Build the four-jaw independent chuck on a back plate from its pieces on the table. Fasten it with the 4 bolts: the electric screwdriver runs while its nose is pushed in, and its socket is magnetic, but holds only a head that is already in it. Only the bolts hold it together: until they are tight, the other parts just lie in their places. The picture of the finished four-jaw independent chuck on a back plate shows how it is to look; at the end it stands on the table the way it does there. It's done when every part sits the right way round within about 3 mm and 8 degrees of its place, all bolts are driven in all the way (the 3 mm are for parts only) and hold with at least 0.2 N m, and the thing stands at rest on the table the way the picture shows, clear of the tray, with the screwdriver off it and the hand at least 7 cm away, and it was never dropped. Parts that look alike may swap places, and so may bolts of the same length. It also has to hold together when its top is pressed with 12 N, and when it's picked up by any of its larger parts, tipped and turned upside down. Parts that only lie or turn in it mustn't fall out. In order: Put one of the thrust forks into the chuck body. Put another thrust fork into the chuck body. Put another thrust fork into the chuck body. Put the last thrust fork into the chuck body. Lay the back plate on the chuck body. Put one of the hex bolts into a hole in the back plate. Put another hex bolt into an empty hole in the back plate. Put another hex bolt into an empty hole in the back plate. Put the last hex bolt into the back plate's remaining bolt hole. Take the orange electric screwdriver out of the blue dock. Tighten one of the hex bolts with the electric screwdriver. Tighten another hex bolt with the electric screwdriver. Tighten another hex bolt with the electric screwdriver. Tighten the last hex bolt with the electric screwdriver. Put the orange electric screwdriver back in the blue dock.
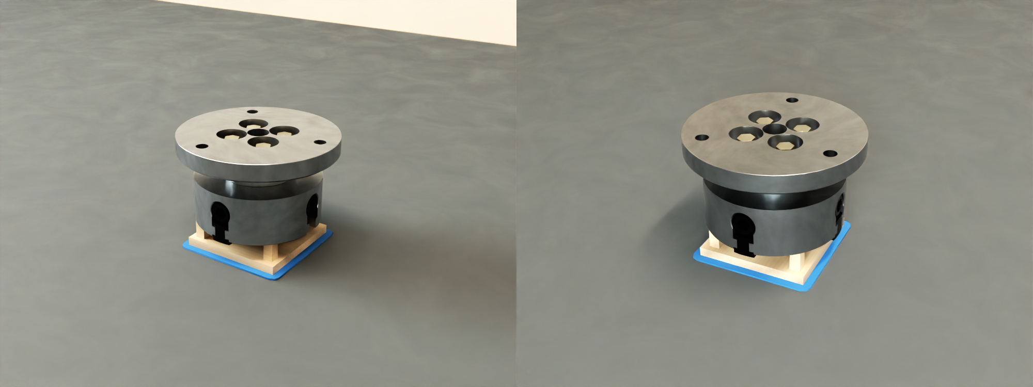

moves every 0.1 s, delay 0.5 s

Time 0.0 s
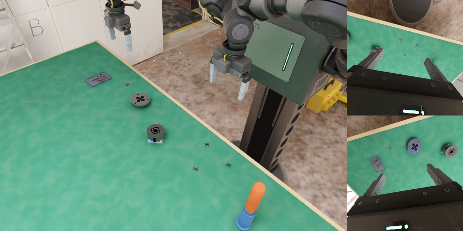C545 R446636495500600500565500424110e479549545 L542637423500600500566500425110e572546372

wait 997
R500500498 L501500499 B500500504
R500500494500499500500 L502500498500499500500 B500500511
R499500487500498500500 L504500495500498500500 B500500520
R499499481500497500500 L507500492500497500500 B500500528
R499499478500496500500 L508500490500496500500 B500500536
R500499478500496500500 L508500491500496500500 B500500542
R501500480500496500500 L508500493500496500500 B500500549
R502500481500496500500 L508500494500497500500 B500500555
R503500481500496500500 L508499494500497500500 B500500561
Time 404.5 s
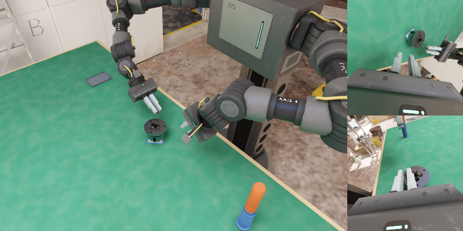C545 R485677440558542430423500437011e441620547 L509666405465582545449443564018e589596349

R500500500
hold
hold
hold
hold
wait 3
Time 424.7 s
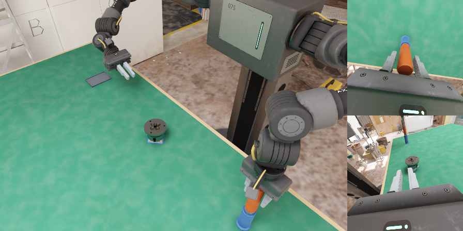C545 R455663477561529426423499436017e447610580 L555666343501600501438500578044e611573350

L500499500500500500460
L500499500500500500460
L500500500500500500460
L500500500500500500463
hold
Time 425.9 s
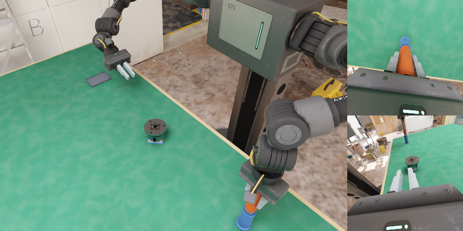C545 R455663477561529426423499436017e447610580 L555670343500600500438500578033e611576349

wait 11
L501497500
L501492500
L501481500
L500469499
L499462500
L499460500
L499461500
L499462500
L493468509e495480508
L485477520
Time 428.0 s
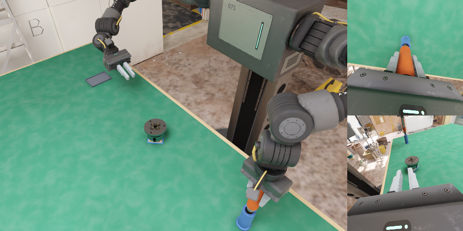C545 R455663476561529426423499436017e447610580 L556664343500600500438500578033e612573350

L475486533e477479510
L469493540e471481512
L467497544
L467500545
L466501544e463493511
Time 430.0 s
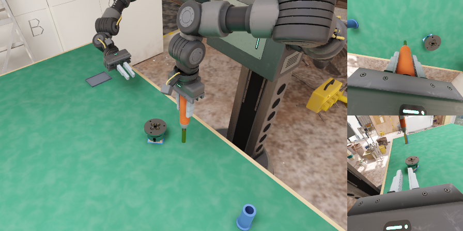C545 R455663477561529426423499436017e447610580 L507644406500600500437500578033e559555380

L486512520
L490512514
L493510509
L495507505
L498503503
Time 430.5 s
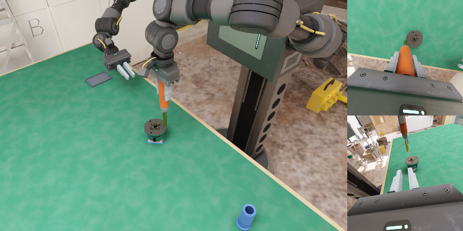C545 R455663477561529426423499436017e447610580 L490646427500600500438501578033e542558398

hold
hold
hold
hold
hold
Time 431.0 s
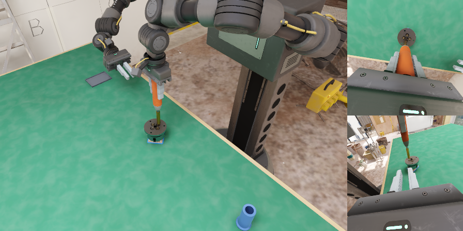C545 R455663477561529426423499436017e447610580 L485652434500600500438500578033e536562405

hold
hold
hold
hold
hold
L500499500
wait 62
L500500501
L499501501
L499502501
L500502501
L501502501
L501502500
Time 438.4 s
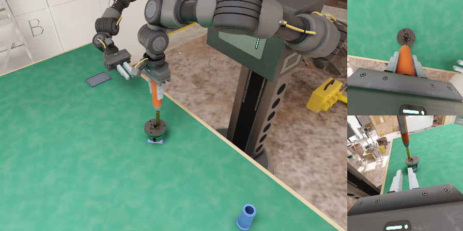C545 R455663477561529426423499436017e447610580 L485652434500600500438500578033e536563405

L500502500
L500503500
R500500500 L500504500
L500505499
L500505499
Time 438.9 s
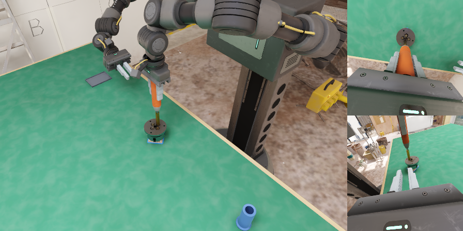C545 R455663477561529426423499436017e447610580 L484654435500600500437500578033e535564405

L500506500
L500506500
hold
L500503499
L500504500
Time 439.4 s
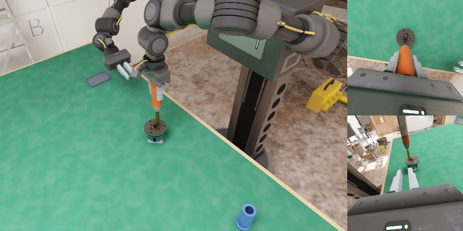C545 R456663477561529426423499436017e447610580 L484654435500600500438500578033e535564405

hold
L500504500
hold
hold
L501504500
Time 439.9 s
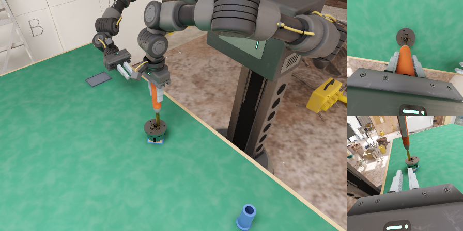C545 R456663477561529426423499436017e447610580 L484655435500600500437501578033e535565405

hold
L500504500
hold
hold
hold
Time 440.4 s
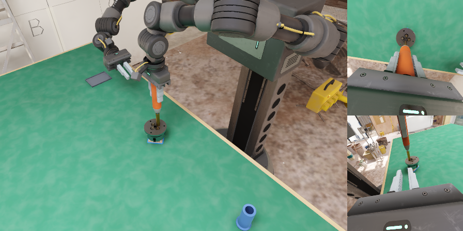C545 R456663477561529426423499436017e447610580 L484656435500600499437501578033e534565405

L500504500
hold
hold
L500504499
hold
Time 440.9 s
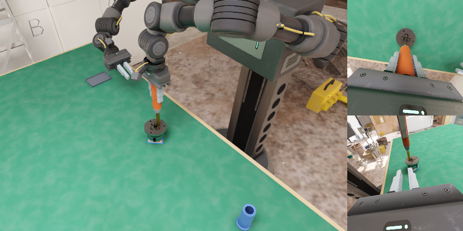C545 R456663477561529426423499436017e447610580 L484656435500600499437501578033e534566405

L500504500
L500504500
hold
hold
L500504500
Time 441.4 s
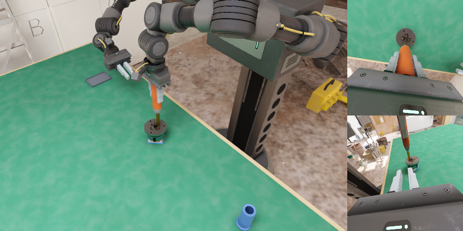C545 R456663477561529426423499436017e447610580 L484657435500600499437500578033e534566405

hold
L500504500
hold
L500504500
hold
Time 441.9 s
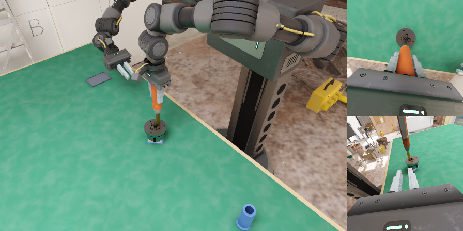C545 R456663477561529426423499436017e447610580 L484657435500600499437500578033e534566405

hold
L499504500
hold
hold
hold
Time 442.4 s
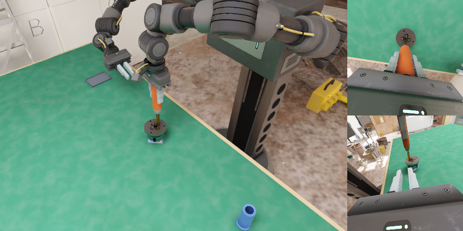C545 R456663477561529426423499436017e447610580 L484657435500600499437500578033e534566405

L500504500
hold
hold
hold
hold
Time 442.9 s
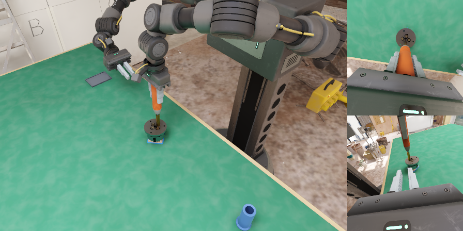C545 R456663477561529426423499436017e447610580 L484657435500600499437501578033e534566405

hold
hold
hold
hold
hold
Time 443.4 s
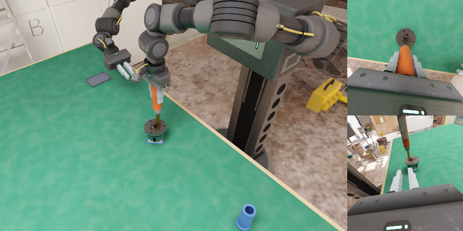C545 R456663477561529426423499436017e447610580 L484657435500600499437500578033e534566405

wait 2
L499503500
L499500500
L499496500
L500492501
L500489501
L500486500
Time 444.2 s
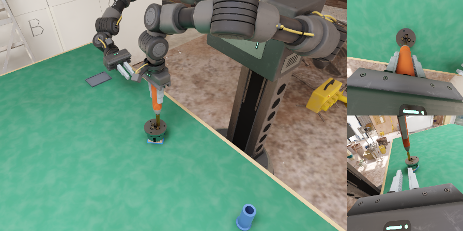C545 R456663477561529426423499436017e447610580 L484657435500600499437501578033e534566405

L499486499
L497490497
L493494494
L490498491
L489500490
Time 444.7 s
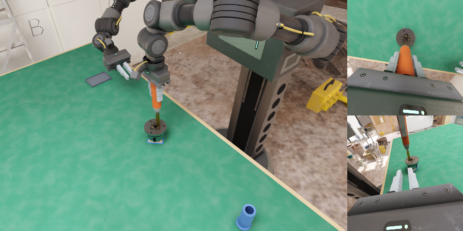C545 R455663477561529426423499436017e447610580 L484654435500600500438501578033e535565405

L491500491
L494501493
L497500496
hold
hold
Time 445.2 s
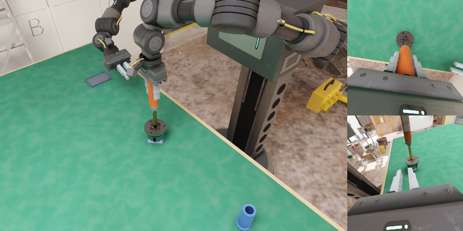C545 R455663477561529426423499436017e447610580 L481651432500600500437500578033e535563406

hold
hold
hold
hold
hold
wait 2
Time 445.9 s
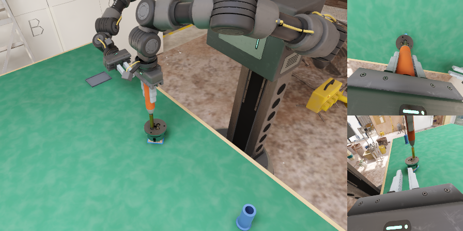C545 R455663477561529426423499436017e447610580 L479652430500600500438500578033e534564407

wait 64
L500500500
L500501500
L501503500
L501503500
L501502500
L501502500
L501502500
L501503500
L500504499
L500504499
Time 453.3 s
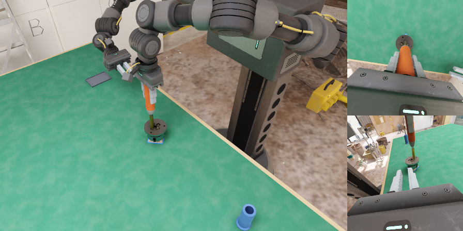C545 R455663477561529426423499436017e447610580 L479653430500600500438500578033e534565407

L500505500
L501506500
L501503500
L501503500
hold
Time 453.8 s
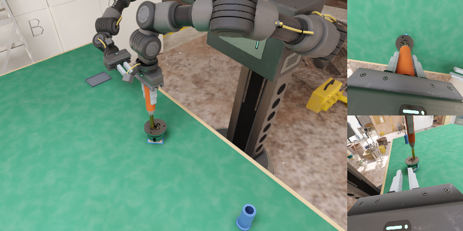C545 R456663477561529426423499436017e447610580 L479654430500600500438500578033e534566406

L500504499
L500504499
L501504500
L501504500
hold
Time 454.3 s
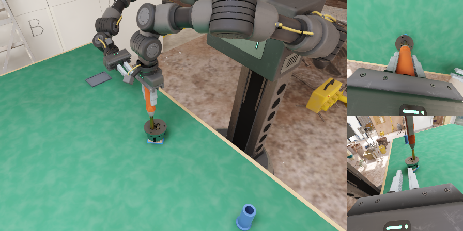C545 R456663477561529426423499436017e447610580 L479655430500600500437500578033e534566406

L500504499
hold
hold
L501504500
hold
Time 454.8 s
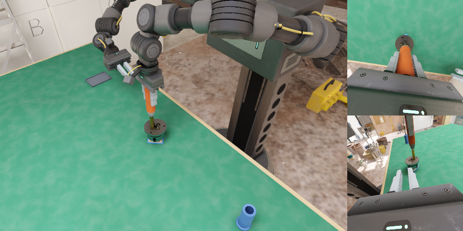C545 R456663477561529426423499436017e447610580 L479656430499600499437500578033e533567406

L500504500
L500504500
hold
hold
L500504499
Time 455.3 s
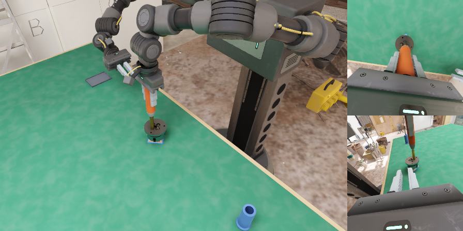C545 R456663477561529426423499436017e447610580 L479656430499600500437500578033e533567406

hold
hold
L500504500
hold
L501504500
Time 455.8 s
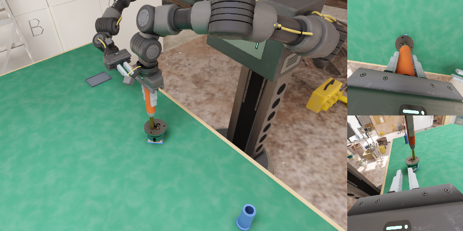C545 R456663477561529426423499436017e447610580 L479657430500600499437500578033e533567406

hold
L500504500
L500504500
L500505500
hold
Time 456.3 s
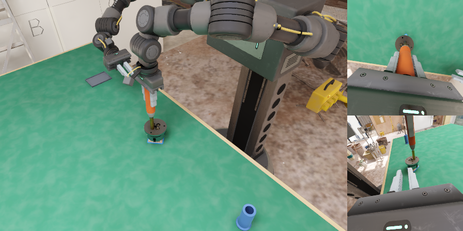C545 R456663477561529426423499436017e447610580 L479657430500600499437500578033e533568406

hold
hold
L501505500
hold
hold
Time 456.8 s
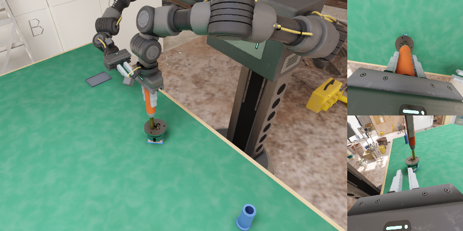C545 R456663477561529426423499436017e447610580 L479657430500600499437500578033e533568406

hold
hold
hold
hold
hold
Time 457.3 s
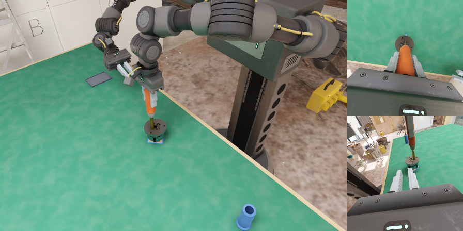C545 R456663477561529426423499436017e447610580 L479657430499600499437500578033e533568406

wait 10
L500502500
L500499500
L501494500
L501491500e503491501
L501488499
L501485500
L501488503
L500492506
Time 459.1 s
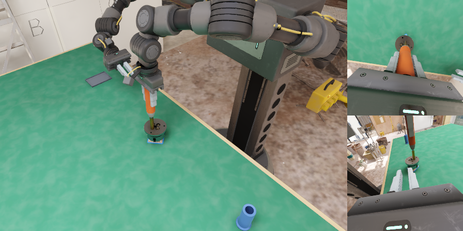C545 R456663477561529426423499436017e447610580 L479657430500600499437500578033e533568406

L500495508
L501498510
L502500510
L502501508
L501501505
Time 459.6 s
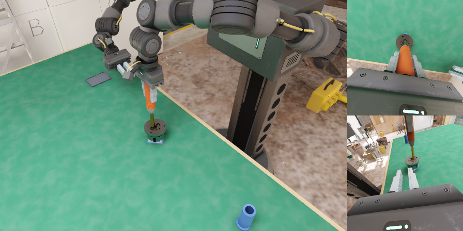C545 R456663477561529426423499436017e447610580 L479652431500600500438500578033e534564407

hold
hold
hold
hold
hold
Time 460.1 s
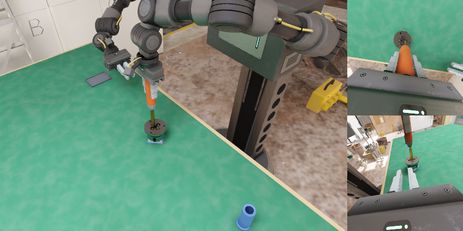C545 R455663477561529426423499436017e447610580 L479652435500600500437500578033e533564409

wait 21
L500500500
L500501500
L500502500
L501502500
L501502500
L501502499
L501503500
L501503500
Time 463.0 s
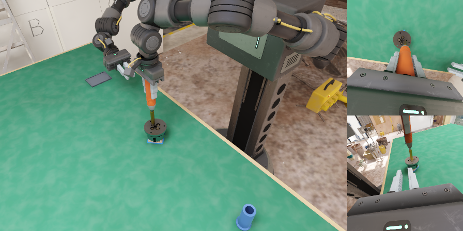C545 R455663477561529426423499436017e447610580 L479653435500600500438500578033e533564409

L501504500
hold
L500505500
L500505500
L500505500
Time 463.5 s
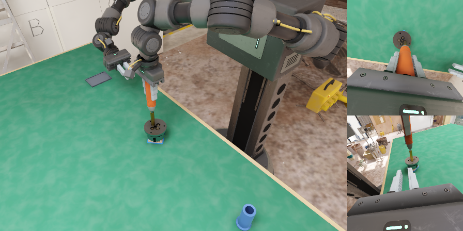C545 R455663477561529426423499436017e447610580 L479654435500600500437500578033e533565409

L500504500
hold
hold
L500504500
hold
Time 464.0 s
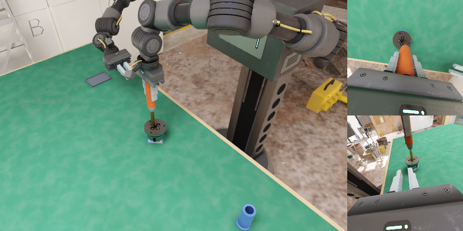C545 R456663477561529426423499436017e447610580 L479655435500600500438500578033e532566409

L500504500
L501504500
hold
L500504500
L500504500
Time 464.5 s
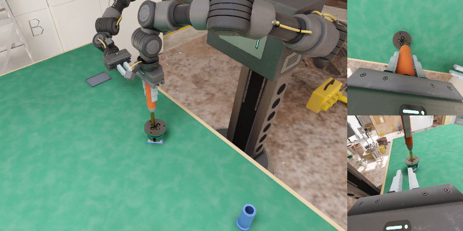C545 R456663477561529426423499436017e447610580 L479656435500600500437500578033e532566409

hold
L501504500
L500504500
hold
hold
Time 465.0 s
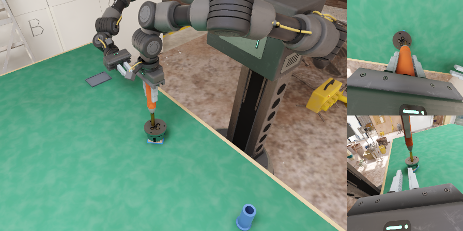C545 R456663477561529426423499436017e447610580 L479656435500600500437500578033e532567409

L500504500
hold
L500504499
hold
hold
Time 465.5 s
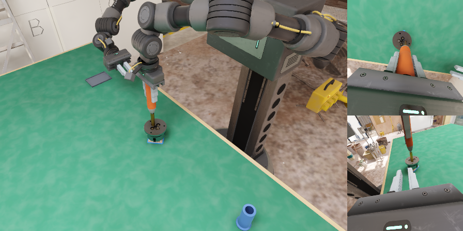C545 R456663477561529426423499436017e447610580 L479657435500600500437500578033e532567409

L500504500
hold
L500504500
L500504500
hold
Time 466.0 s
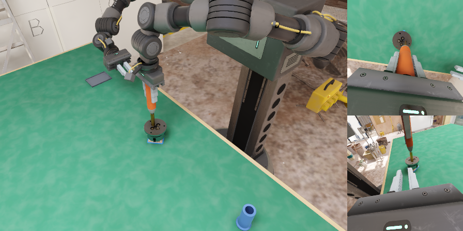C545 R456663477561529426423499436017e447610580 L479657435500600500437500578033e532567409

L501505500
hold
hold
L500504500
hold
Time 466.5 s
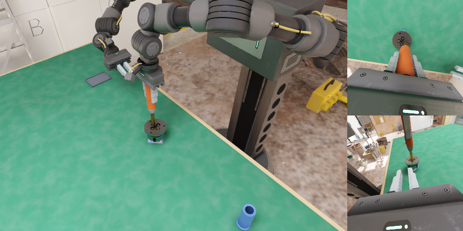C545 R456663477561529426423499436017e447610580 L479657435500600500437500578033e532567409

L500505500
hold
hold
hold
hold
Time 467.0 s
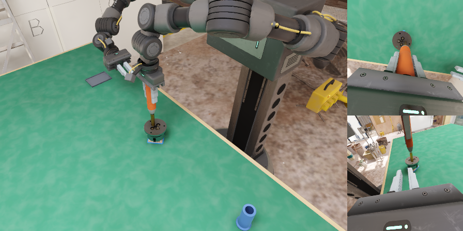C545 R456663477561529426423499436017e447610580 L479657435500600500437500577033e532567409

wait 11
L501502500
L500499500
L500494500
L500490500
L500488500
L501484500
L503488498
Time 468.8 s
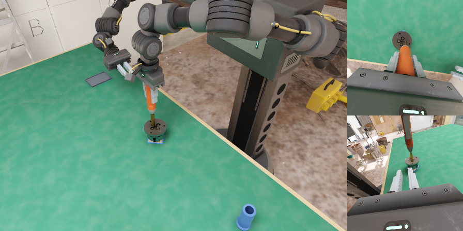C545 R456663477561529426423499436017e447610580 L479657435500600500437500578033e532567409

L505492495
L508496491
L510498489
L510500490
L508501492
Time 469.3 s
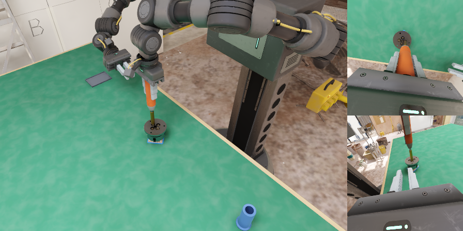C545 R455663477561529426423499436017e447610580 L479652435500600500437500578033e533565409

L505501495
hold
hold
hold
hold
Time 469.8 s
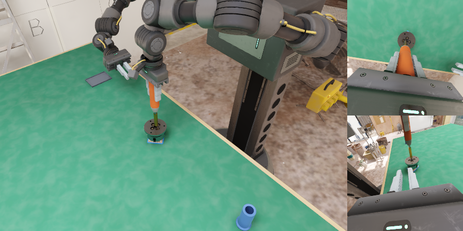C545 R455663477561529426423499436017e447610580 L483652431500600500438500578033e536563404

hold
L501499500
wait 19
L500500500
L500501500
L500502500
L501502500
L501502500
L501502500
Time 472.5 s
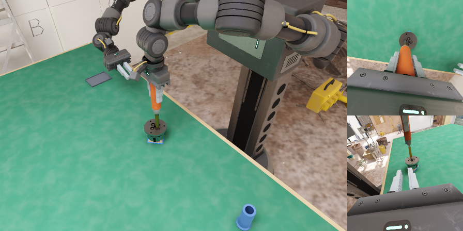C545 R455663477561529426423499436017e447610580 L484652430500600500438500578033e537563403

L500503500
L500503500
L500504500
L500504500
L500505500
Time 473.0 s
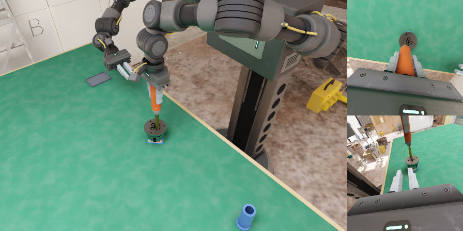C545 R455663477561529426423499436017e447610580 L484653430500600500438500578033e536564402

L500506500
L500504500
L501503500
L500504500
hold
